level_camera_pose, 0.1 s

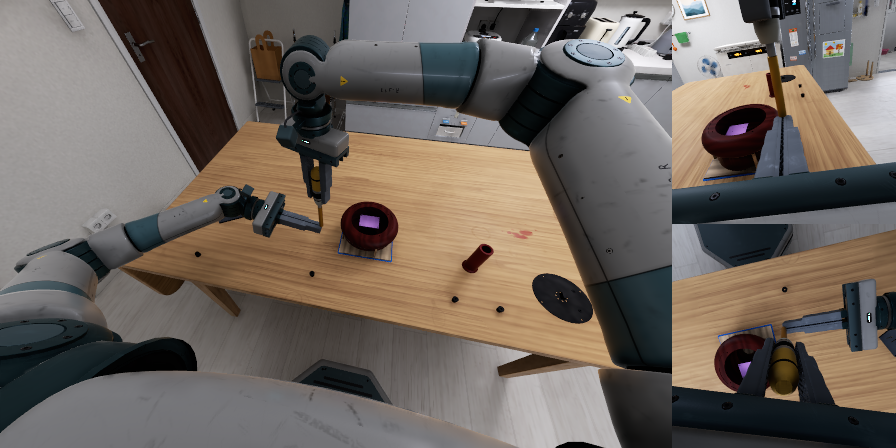R -41 376 393, 0 100 0, -85 0 53, 29. L -52 510 397, 96 20 -20, -20 0 -98, 1. Base. Camera 1420, 0 78 63, 100 0 0
R490594348500600500415500553029 L487627349596520480480500402001 B500500500

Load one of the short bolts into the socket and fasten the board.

R490594348500600500415500553019 L487628349596520480480500402015
